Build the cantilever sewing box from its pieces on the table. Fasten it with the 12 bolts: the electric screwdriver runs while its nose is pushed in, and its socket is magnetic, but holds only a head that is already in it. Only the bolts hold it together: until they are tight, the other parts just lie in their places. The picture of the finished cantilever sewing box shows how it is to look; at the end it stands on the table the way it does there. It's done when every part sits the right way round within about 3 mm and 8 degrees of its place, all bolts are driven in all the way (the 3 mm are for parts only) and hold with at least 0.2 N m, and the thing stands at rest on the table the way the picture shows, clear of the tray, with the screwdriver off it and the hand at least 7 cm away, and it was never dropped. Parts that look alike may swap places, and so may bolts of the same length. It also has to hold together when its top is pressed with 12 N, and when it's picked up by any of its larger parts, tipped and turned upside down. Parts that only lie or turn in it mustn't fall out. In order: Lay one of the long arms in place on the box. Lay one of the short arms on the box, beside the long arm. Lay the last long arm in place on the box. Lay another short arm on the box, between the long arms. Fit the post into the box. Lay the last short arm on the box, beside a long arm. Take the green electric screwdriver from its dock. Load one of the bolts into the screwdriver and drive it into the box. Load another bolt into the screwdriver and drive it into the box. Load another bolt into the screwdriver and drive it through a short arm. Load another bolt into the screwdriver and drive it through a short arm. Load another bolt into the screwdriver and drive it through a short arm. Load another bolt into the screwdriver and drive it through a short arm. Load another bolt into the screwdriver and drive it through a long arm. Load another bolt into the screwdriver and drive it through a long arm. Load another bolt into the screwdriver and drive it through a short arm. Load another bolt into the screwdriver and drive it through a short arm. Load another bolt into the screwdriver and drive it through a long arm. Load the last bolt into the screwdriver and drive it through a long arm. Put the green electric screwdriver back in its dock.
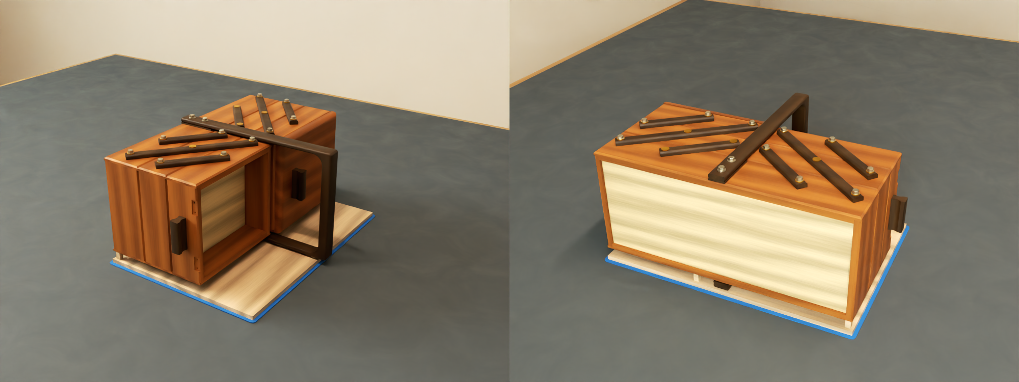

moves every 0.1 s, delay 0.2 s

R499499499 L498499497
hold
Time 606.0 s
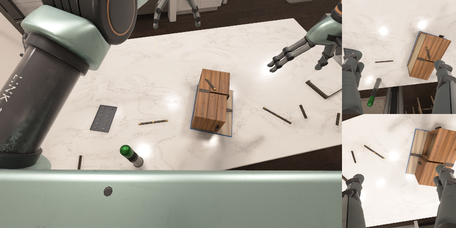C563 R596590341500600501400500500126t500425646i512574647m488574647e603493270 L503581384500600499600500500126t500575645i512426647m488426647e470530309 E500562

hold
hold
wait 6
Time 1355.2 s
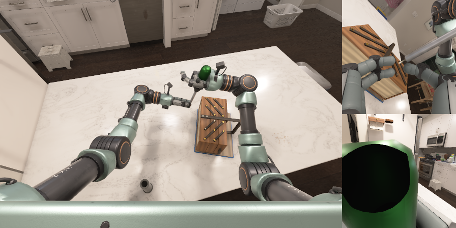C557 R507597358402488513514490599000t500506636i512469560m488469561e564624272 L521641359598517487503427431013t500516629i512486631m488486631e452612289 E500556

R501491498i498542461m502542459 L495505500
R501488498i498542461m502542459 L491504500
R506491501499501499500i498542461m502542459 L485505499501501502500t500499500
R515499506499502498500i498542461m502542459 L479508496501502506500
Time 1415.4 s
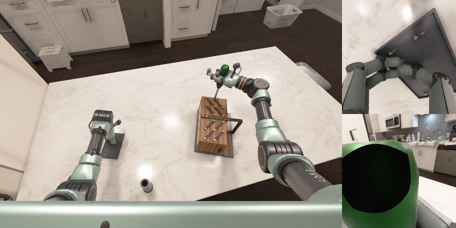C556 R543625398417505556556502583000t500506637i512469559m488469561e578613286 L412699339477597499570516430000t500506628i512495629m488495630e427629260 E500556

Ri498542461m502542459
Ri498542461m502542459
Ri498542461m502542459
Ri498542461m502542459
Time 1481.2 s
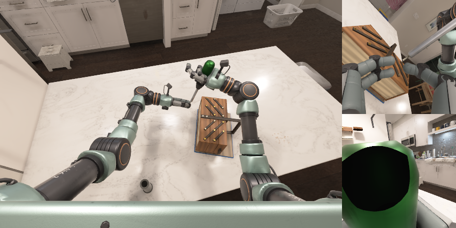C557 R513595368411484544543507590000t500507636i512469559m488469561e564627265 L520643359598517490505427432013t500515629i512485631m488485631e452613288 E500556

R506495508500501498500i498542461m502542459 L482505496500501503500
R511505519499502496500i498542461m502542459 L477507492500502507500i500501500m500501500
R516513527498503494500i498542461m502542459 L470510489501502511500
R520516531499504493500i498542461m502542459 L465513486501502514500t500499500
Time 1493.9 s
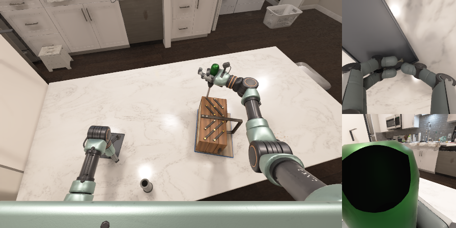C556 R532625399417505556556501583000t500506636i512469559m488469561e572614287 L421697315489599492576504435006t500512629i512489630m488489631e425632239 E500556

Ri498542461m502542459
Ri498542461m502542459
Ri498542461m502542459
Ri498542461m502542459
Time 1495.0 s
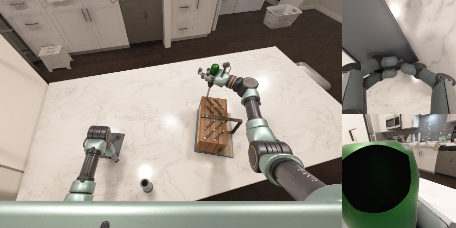C556 R532625399417505556556501583000t500506636i512469559m488469561e572614287 L421698315489599492576504435004t500511629i512490630m488490630e425632239 E500556

Ri498542461m502542459 L501500500
Ri498542461m502542459 L501500500t500499500i500502500m500502500
Ri498542461m502542459 L501500500t500499500i500502500
Ri498542461m502542459 L501501500t500499501
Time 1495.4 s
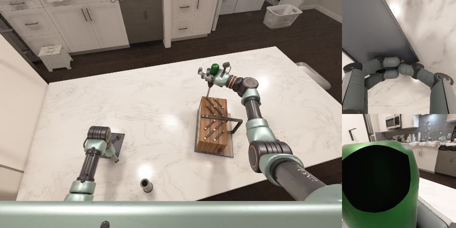C556 R532625399417505556556501583000t500506636i512469559m488469561e572614287 L421698315489599492576504435000t500507627i512493628m488493629e426632239 E500556

Ri498542461m502542459 Lt500500502i500501501m500500501
Ri498542461m502542459 Lt500500501i500501500
Ri498542461m502542459 Lt500500501i500502499m500501500
Ri498542461m502542459 L500501500t500499501i500503499m500502500
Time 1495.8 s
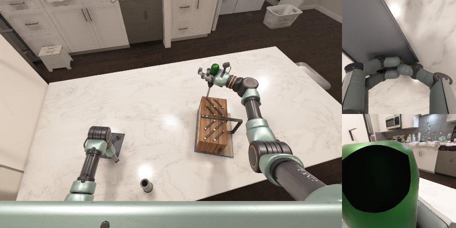C556 R532625399417505556556501583000t500506636i512469559m488469561e572614287 L421698315489599493576504435000t500506626i512494629m488494629e426632239 E500556

Ri498542461m502542459
Ri498542461m502542459
Ri498542461m502542459 Lt500499501m500502500
Ri498542461m502542459
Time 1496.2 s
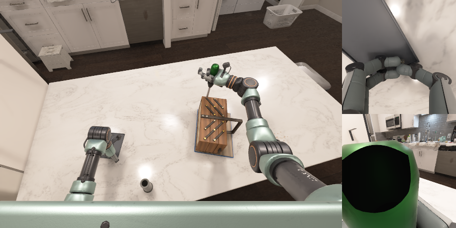C556 R532625399417505556556501583000t500506636i512469559m488469561e572614287 L421698315489599493576504435000t500505626i512494630m488495629e426632239 E500556

Ri498542461m502542459 Li500503499
Ri498542461m502542459
Ri498542461m502542459 Lt500499500m500502499
Ri498542461m502542459
Ri498542461m502542459
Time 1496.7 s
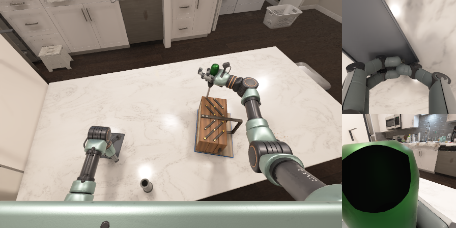C556 R532625399417505556556501583000t500506636i512469559m488469561e572614287 L421698315489599493576504435000t500504626i512495630m488495629e426632239 E500556

Ri498542461m502542459
Ri498542461m502542459
Ri498542461m502542459
Ri498542461m502542459
Ri498542461m502542459
Ri498542461m502542459
Ri498542461m502542459
Ri498542461m502542459
Ri498542461m502542459
Ri498542461m503542459
Ri498542461m503542459
Ri498542461m503542459
Ri498542461m503542459
Ri498542461m503542459
Ri498542461m503542459
Ri498542461m503542459
Ri498542461m503542459
Ri498542461m503542459
Ri498542461m503542459
Ri498542461m503542459
Ri498542461m503542459
Ri498542461m503542459
Ri498542461m503542459
Ri498542461m503542459
Ri498542461m503542459
Ri498542461m503542459
Ri498542461m503542459
Ri498542461m503542459
R501504498i498542461m503542459
R501501498i498542461m503542459
R501498498i498542461m503542459 L500499500
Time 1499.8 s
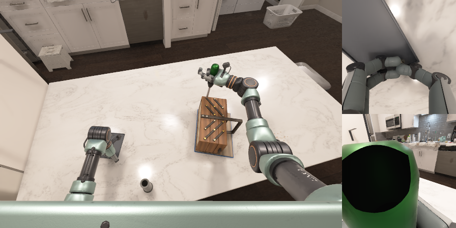C556 R532625399417505556556501583000t500506636i512469559m488469561e572614287 L421698315489599493576504435000t500504626i512495630m488495629e426632239 E500556

R501495498i498542461m503542459 L500497500
R501493498i498542461m503542459 L500495500
R500490498i498542461m503542459 L500492499t500498500m500503500
R500486498i498542461m503542459 L500489498
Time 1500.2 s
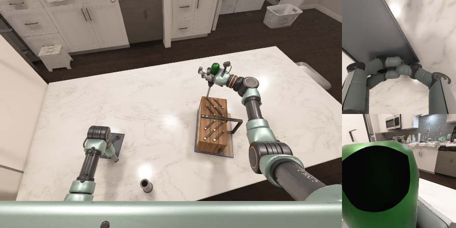C556 R532624399417504556556501583000t500506636i512469559m488469561e572615286 L421698314489599492576504435000t500504627i512496630m488495629e425632238 E500556

R500499497499500499500i498542461m503542459 L500500498i500503498m500503499
Ri498542461m503542459
Ri498542461m503542459
Ri498542461m503542459
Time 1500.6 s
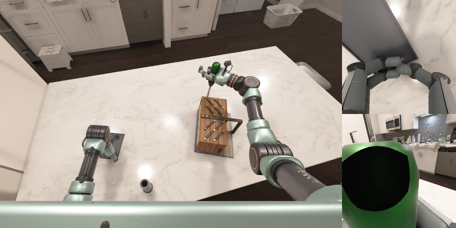C556 R533623398417504556556502583000t500506636i512469559m488469561e572615285 L421697314489599492576504435000t500504628i512496630m488496630e425632238 E500556

Ri498542461m503542459
Ri498542461m503542459
Ri498542461m503542459
Ri498542461m503542459
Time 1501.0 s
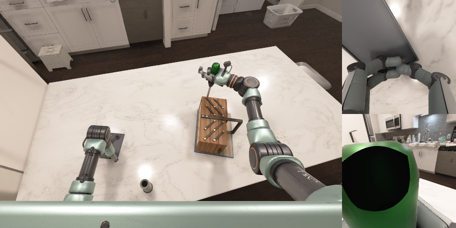C557 R532623398417504556556502583000t500506636i512469559m488469561e572615285 L421697314489599492576504435000t500504628i512496630m488496630e425632238 E500556

Ri498542461m503542459
R500499499i498542461m503542459
Ri498542461m503542459
Ri498542461m503542459
Ri498542461m503542459
Ri498542461m503542459
Ri498542461m503542459
Ri498542461m503542459
Ri498542461m503542459
Ri498542461m503542459
Ri498542461m503542459
Ri498542461m503542459
Ri498542461m503542459
Ri498542461m503542459
Ri498542461m503542459
Ri498542461m503542459
Ri498542461m503542459
Ri498542461m503542459
Ri498542461m503542459
Ri498542461m503542459
Ri498542461m503542459
Ri497542461m503542459
Ri497542461m503542459
Ri497542461m503542459
Ri497542461m503542459
Ri497542461m503542459
Ri497542461m503542459
Ri497542461m503542459
Ri497542461m503542459
Ri497542461m503542459
Rt500509496i497542461m503542459
R500498498i497542461m503542459 Lt500497498i500504498m500504498
R496493493501498501500i497542461m503542459 L499490500500501500500t500492495i500508496m500508496
R492486486502496502500i497542461m503542459 L498478500500502500500t500488492i500511493m500511493
R489477478503495502500i497542461m503542459 L498473500500510499500t500488492
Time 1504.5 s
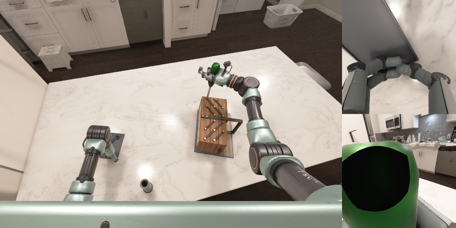C557 R532623398417504556556502583000t500506637i512469559m488469561e572615285 L421696314489599492576504435000t500504627i512496630m488497630e425632238 E500556

R487471472503493503500i497542461m503542459 L497474499500519498500t500491494i500508495m500508495
R485468471502492503500i497542461m503542459 L497480499500525497500t500494496i500507496m500507496
R482466470503492503500t500509495i497542461m503542459 L497488501499529497500t500494497i500506497m500506497
R481467470503492503500i497542461m503542459 L497494502499529498500t500495497i500505497m500505497
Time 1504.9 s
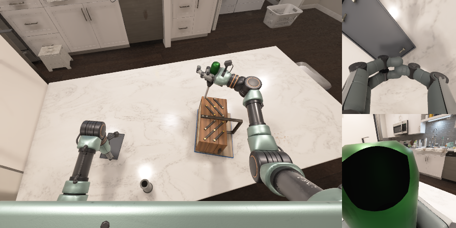C557 R528615390413499550550501587000t500506637i512469559m488469561e572619280 L420687314489599494565503424000t500501626i512498629m488498629e422631237 E500556

R480467469503492504500i497542461m503542459 L497496503500530498500t500495497
R481469470502492503500i497542461m503542459 L498498501500529498500t500496497i500505497m500505497
R483470471502493503500i497542461m503542459 L498498501499530498500t500495497
R486474475502494502500i497542461m503542459 L498497501499530498500t500497498i500503498m500503498
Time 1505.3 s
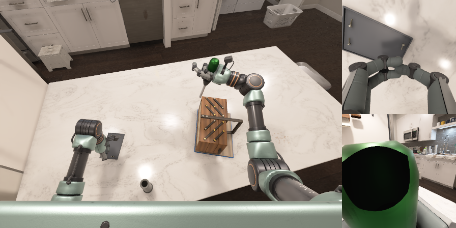C557 R519600375408491538539499592000t500507636i512469559m488469561e571622275 L419683315491600498521500402000t500502627i512498630m488498630e418630236 E500556

R487478479502495502500i497542461m503542459 L497497501500530498500t500503501i500498500m500498500
R490482484502496502500i497542461m503542459 L497497500500529498500t500507502i500494501m500494501
R493485488501496501500i497542461m503542459 L498496500500529498500t500505502i500496501m500496501
R496490492i497542461m503542459 L499496501500530498500t500506502i500494501m500494501
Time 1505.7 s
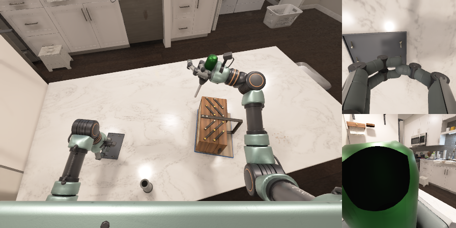C556 R512589365406487531531498595000t500507636i512469559m488469561e568624272 L417682315494600501477500403000t500504627i512496630m488496630e415630236 E500556

Ri497542461m503542459 L499497501500530499500t500504501
Ri497542461m503542459 L498497501500530499500
Ri497542461m503542459 L497497500500529498500t500502500
Ri497542461m503542459 L497499500500529498500
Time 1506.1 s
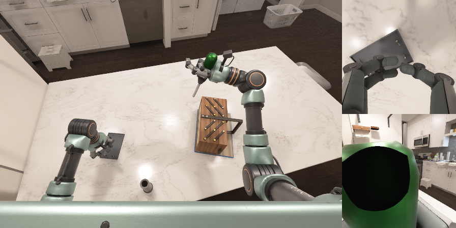C556 R511586363405486528529498596000t500507636i512469559m488469561e567624272 L416681315497600503437500423003t500510629i512490631m488490631e412629236 E500556

Ri497542461m503542459 L498500500500530498500
Ri497542461m503542459 L498500501500529498500
Ri497542461m503542459 L498499501500529498500
Ri497542461m503542459 L498499500501529499500
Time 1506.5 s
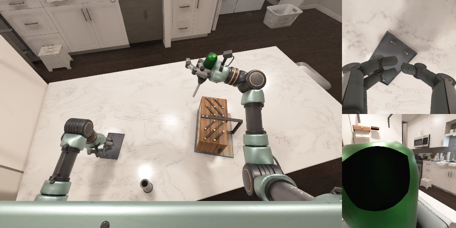C556 R511586363405485528529498596000t500507636i512469559m488469561e567624272 L414681315501600503412502453005t500512629i512490631m488490631e409627236 E500556

Ri497542461m503542459 L497498499501530498500
Ri497542461m503542459 L497498499501530498500
Rt500508496i497542461m503542459 L498498499501529498500
Ri497542461m503542459 L498499499500530498500
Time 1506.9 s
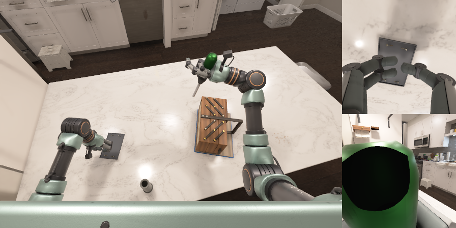C557 R511586363405485528529498596000t500507636i512469559m488469561e567624272 L412681316505600502400505501005t500512629i512490631m488490631e406626237 E500556

Ri497542461m503542459 L497501499500530498500
Ri497542461m503542459 L498505499501528498500
Ri497542461m503542459 L498509499501526498500
Ri497542461m503542459 L499516498501521498500
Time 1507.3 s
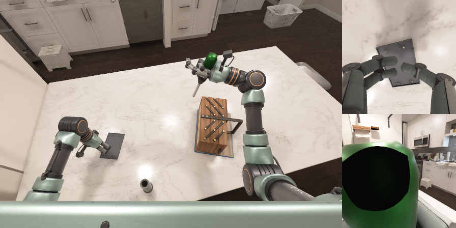C557 R511586363405486528529498596000t500507636i512469559m488469561e567624272 L410682316509600500411508544005t500512629i512490631m488490631e403625238 E500556

Ri497542461m503542459 L501521497501514499500
Ri497542461m503542459 L502522498500508499500
Ri497542461m503542459 L501519500500503500500
Ri497542461m503542459 L501511500
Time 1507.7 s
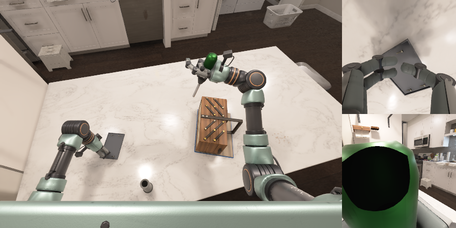C556 R511586363405486528529498596000t500507636i512469559m488469561e567624272 L410690316511599498426510567005t500512629i512490631m488490631e405626239 E500556

Ri497542461m503542459 L501504499
Ri497542461m503542459
Ri497542461m503542459
Ri497542461m503542459
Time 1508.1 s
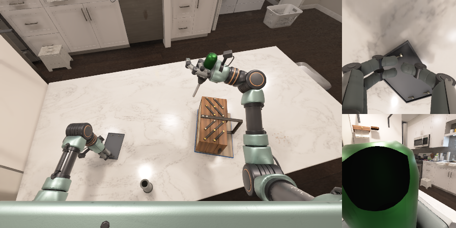C557 R511586363405486528529498596000t500507636i512469559m488469561e567624272 L410694316511599498427510568005t500512629i512490631m488490631e408627239 E500556

Ri497542461m503542459
Ri497542461m503542459
Ri497542461m503542459
Ri497542461m503542459
Ri497542461m503542459
Ri497542461m503542459
Ri497542461m503542459
Ri497542461m503542459
Ri497542461m503542459
Rt500508497i497542461m503542459
Ri497542461m503542459
Ri497542461m503542459
Ri497542461m503542459
Ri497542461m503542459
Ri497542461m503542459
Rt500509495i497542461m503542459
Ri497542461m503542459
Ri497542461m503542459
Ri497542461m503542459
Ri497542461m503542459 L499500499
Ri497542461m503542459 L498501499
Ri497542461m503542459 L498502498
Ri497542461m503542459 L498502498
Ri497542461m503542459 L498502498
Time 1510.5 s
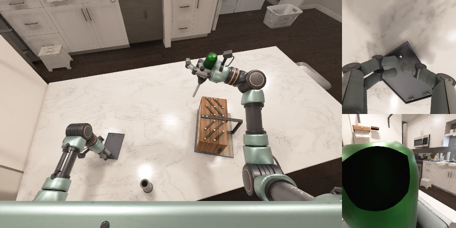C557 R511586363405485528529498596000t500506637i512469559m488469561e567624272 L410695316511599498427510568005t500512629i512490631m488490631e408627239 E500556

Rt500509495i497542461m503542459 L499502498
Ri497542461m503542459 L500503498
Ri497542461m503542459 L500504498
Ri497542461m503542459 L500504499
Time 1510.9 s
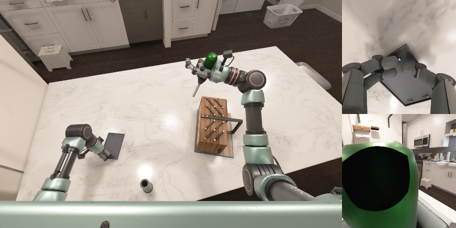C556 R511586363405485528529498596000t500506636i512469559m488469561e567624272 L409696316511599498427510568005t500512629i512490631m488490631e407627239 E500556

Ri497542461m503542459 L501502499
Ri497542461m503542459 L500499499i500499500
Ri497542461m503542459 L500498499
Rt500508496i497542461m503542459
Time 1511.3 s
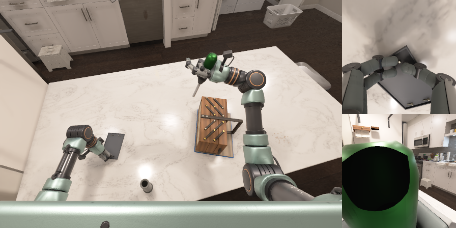C556 R511586363405485528529498596000t500507636i512469559m488469561e567624272 L409698316511599498427510568005t500512629i512490630m488490631e408627240 E500556

Ri497542461m503542459
Ri497542461m503542459
Ri497542461m503542459
Ri497542461m503542459
Ri497542461m503542459
Ri497542461m503542459
Ri497542461m503542459
Ri497542461m503542459
Ri497542461m503542459 L501499499
Rt500508497i497542461m503542459 L501500501
Ri497542461m503542459 L501500503
Ri497542461m503542459 L501499504
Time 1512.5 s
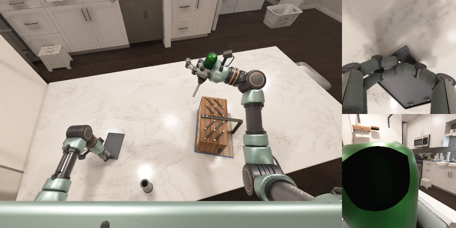C557 R511586363405485528529498596000t500507636i512469559m488469561e567624272 L409697316511599498427510568005t500512629i512489630m488490631e408627239 E500556

Ri497542461m503542459 L501499503
Ri497542461m503542459 L501499503
Ri497542461m503542459 L500499502
Ri497542461m503542459 L500498500
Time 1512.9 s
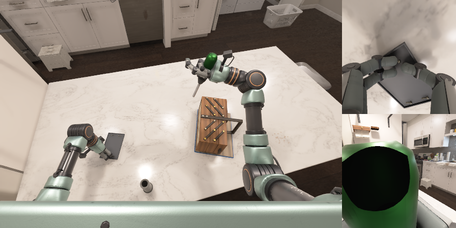C557 R511586363405486528529498596000t500506637i512469559m488469561e567624272 L409698318511599498427510568005t500512629i512489630m488490631e409627241 E500556

Rt500509495i497542461m503542459 L500497498
Ri497542461m503542459 L500495498
Ri497542461m503542459 L500493499
Ri497542461m503542459 L500494499
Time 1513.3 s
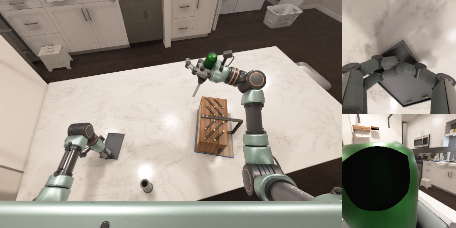C557 R511586363405485528529498596000t500506637i512469559m488469561e567624272 L409697318511599498427510568005t500512629i512489630m488490631e409627242 E500556

Ri497542461m503542459 L500495499
Ri497542461m503542459 L501496499
Ri497542461m503542459 L501497499
Ri497542461m503542459
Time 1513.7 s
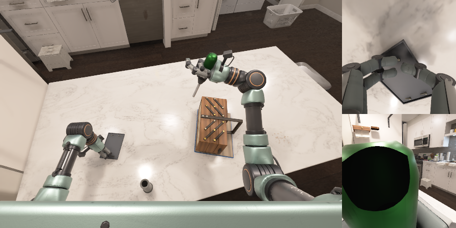C557 R511586363405485528529498596000t500506636i512469559m488469561e567624272 L409695318511599498427510568005t500512629i512489630m488490631e408627241 E500556

Ri497542461m503542459
Ri497542461m503542459
Ri497542461m503542459
Ri497542461m503542459
Ri497542461m503542459
Ri497542461m503542459
Ri497542461m503542459
Ri497542461m503542459
Ri497542461m503542459 L500499499
Ri497542461m503542459
Ri497542461m503542459
Ri497542461m503542459
Ri497542461m503542459
Ri497542461m503542459
Ri497542461m503542459
Ri497542461m503542459
Ri497542461m503542459
Ri497542461m503542459
Ri497542461m503542459
Ri497542461m503542459
Ri497542461m503542459
Ri497542461m503542459
Ri497542461m503542459
Ri497542461m503542459
Ri497542461m503542459
Ri497542461m503542459
Ri497542461m503542459
Ri497542461m503542459
Ri497542461m503542459
Ri497542461m503542459
Ri497542461m503542459
Ri497542461m503542459
Ri497542461m503542459
Ri497542461m503542459
Ri497542461m503542459
Rt500509495i497542461m503542459
Ri497542461m503542459
Ri497542461m503542459
Ri497542461m503542459
Rt500508496i497542461m503542459
Ri497542461m503542459
Ri497542461m503542459
Ri497542461m503542459
Ri497542461m503542459
Ri497542461m503542459
Ri497542461m503542459
Ri497542461m503542459
Ri497542461m503542459 L500498499501496500500
Ri497542461m503542459 L500497499501489500500
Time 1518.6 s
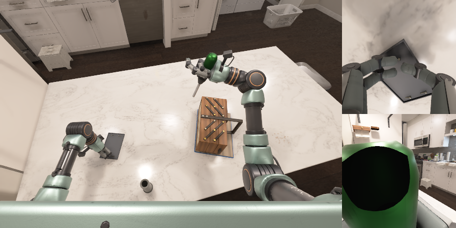C557 R511586363405485528529498596000t500507636i512469559m488469561e567624272 L409695318511599498427510568005t500512629i512489630m488490631e408627241 E500556

Ri497542461m503542459 L500497498500483501500
Ri497542461m503542459 L500497497500477501500
Rt500507497i497542461m503542459 L501497498500474501500
Ri497542461m503542459 L501496498500472501500
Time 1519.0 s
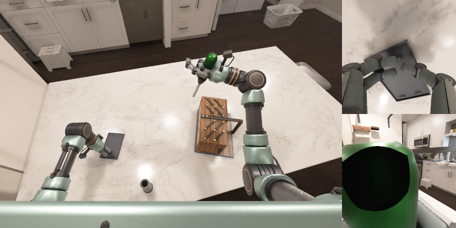C557 R511586363405485528529498596000t500507636i512469559m488469561e567624272 L410694318510599501415509553005t500512629i512489630m488490631e407627240 E500556

Ri497542461m503542459 L501496499500471501500
Ri497542461m503542459 L500497498500471501500
Ri497542461m503542459 L500498498500470500500
Ri497542461m503542459 L500497498500470500500
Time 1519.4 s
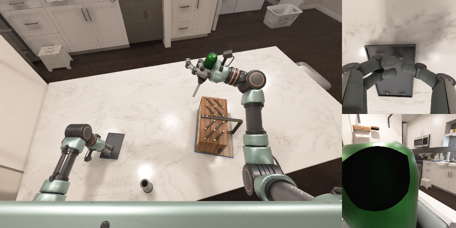C556 R511586363405485528529498596000t500506636i512469559m488469561e567624272 L410693317508600504401507513005t500512629i512489630m488490631e407627238 E500556

Ri497542461m503542459 L500497498500471501500
Ri497542461m503542459 L500498498500471501500
Ri497542461m503542459 L501498498500470500500
Ri497542461m503542459 L501498498500471500500
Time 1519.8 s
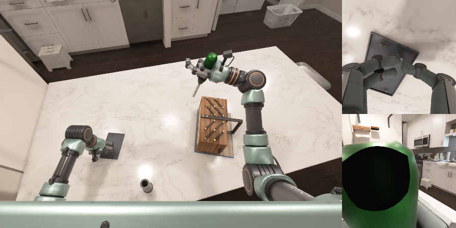C556 R511586363405485528529498596000t500506636i512469559m488469561e567624272 L411692316505600507405507469005t500512629i512489630m488490631e407627236 E500556

Ri497542461m503542459 L500498498500471500500
Ri497542461m503542459 L500498499500470500500
Rt500508496i497542461m503542459 L500498499500471501500
Ri497542461m503542459 L501498499500471501500
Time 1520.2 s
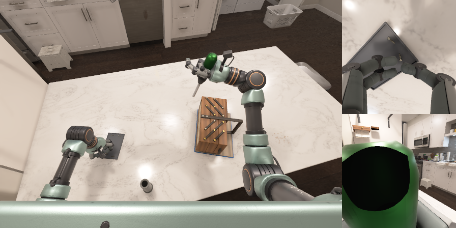C556 R511586363405485528529498596000t500506636i512469559m488469561e567624272 L412692316501600508428506431005t500512629i512489630m488490631e408627234 E500556

Ri497542461m503542459 L501498498500470501500
Ri497542461m503542459 L501498498500470500500
Ri497542461m503542459 L500498498500470500500
Ri497542461m503542459 L500499498500471501500
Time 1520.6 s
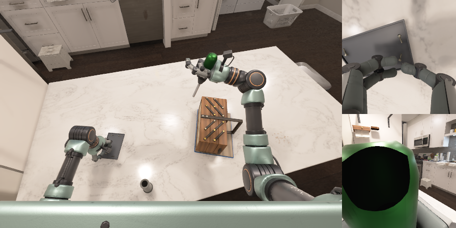C556 R511586363405485528529498596000t500506636i512469559m488469561e567624272 L413691316497600507459506409005t500512629i512489630m488490631e410628234 E500556

Ri497542461m503542459 L500499498500471501500
Ri497542461m503542459 L500499498500471501500
Ri497542461m503542459 L500499498499471501500
Ri497542461m503542459 L500499498499470501500
